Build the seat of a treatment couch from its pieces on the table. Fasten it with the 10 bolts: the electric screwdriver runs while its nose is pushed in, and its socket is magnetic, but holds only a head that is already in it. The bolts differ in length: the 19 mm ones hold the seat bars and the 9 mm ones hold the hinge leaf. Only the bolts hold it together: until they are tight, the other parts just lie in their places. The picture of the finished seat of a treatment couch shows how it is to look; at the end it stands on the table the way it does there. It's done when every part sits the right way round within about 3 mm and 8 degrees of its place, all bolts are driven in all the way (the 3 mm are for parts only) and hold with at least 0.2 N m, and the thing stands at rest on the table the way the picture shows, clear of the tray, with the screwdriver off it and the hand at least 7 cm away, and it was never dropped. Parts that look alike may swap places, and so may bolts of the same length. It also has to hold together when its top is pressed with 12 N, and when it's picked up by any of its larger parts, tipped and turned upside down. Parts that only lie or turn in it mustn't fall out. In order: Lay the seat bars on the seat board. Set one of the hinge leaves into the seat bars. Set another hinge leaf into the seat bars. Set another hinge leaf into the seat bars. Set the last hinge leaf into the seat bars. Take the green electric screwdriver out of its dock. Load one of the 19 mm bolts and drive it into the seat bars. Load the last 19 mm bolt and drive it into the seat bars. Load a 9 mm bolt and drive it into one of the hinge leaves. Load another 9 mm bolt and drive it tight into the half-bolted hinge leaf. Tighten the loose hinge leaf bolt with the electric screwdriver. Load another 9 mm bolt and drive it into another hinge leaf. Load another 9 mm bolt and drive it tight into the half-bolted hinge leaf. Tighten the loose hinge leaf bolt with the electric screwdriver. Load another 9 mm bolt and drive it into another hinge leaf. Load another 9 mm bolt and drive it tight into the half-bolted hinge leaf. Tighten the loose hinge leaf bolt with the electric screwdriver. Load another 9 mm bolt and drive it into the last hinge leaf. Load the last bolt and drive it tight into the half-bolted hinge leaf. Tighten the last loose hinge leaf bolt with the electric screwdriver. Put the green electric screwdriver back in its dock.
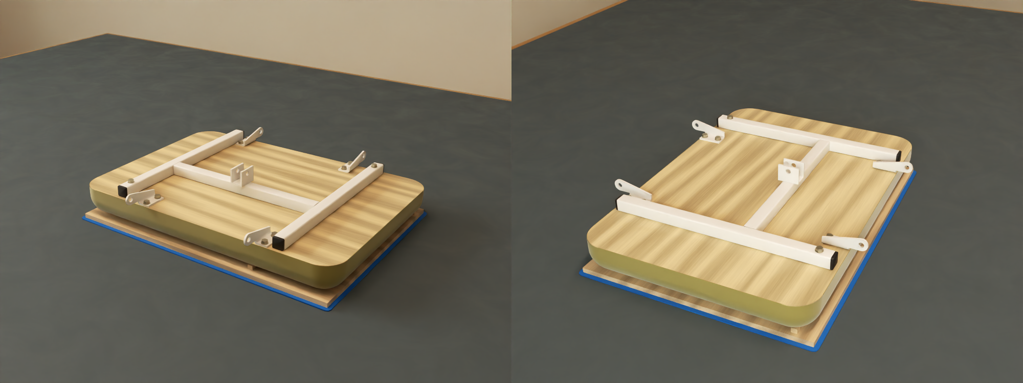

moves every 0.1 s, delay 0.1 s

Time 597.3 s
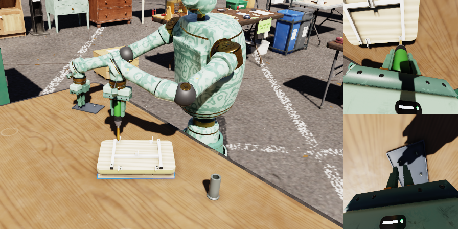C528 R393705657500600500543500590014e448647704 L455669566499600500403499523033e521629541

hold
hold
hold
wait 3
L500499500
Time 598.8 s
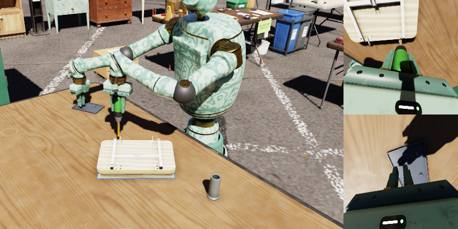C528 R392705657500600500543500590014e448647704 L455665568499600500403499523033e520626541

hold
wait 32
R500499500500500500497
R498501502500499500496
R495503505
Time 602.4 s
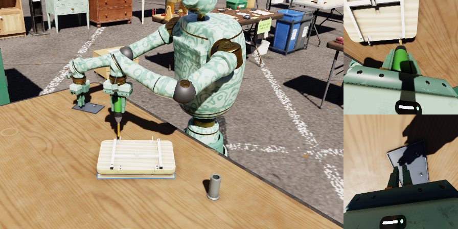C528 R392705657500600500543500590010e448647704 L455665568499600500403499523033e520626541

R495504506500499500500
R497504503
R499504501
hold
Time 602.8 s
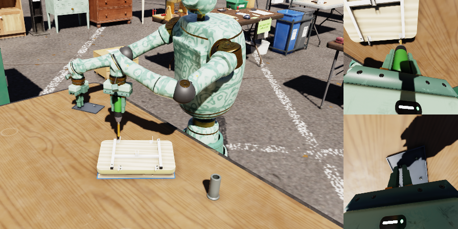C528 R391707659501600500542499591010e448646703 L455665568499600500403499523033e520626541

R501501501
R501501500
R500501500
R500500500
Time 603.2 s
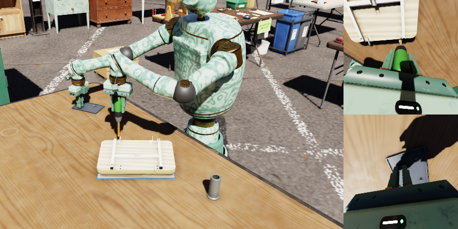C528 R391708659500600500542500591010e448647703 L455665568499600500403499523033e520626541

hold
R501500501500500501497
hold
R501500501500500500497
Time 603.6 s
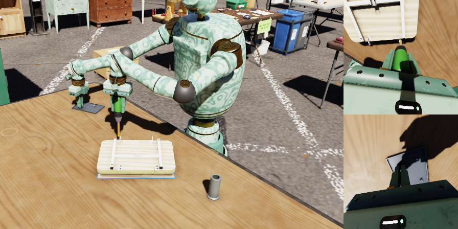C528 R390708659500600500542500591004e448647703 L455665568499600500403499523033e520626541

hold
R500501500500500500505
hold
hold
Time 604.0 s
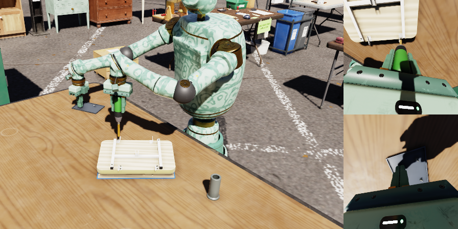C528 R390708659499600500542500591000e448647703 L455665568499600500403499523033e520626541

hold
hold
hold
hold
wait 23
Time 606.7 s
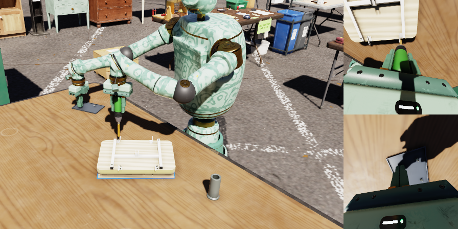C528 R390708659499600500542500591000e448647703 L455665568499600500403499523033e520626541

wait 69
R501499500
R501498500
R501497501
R501497501500500499500
hold
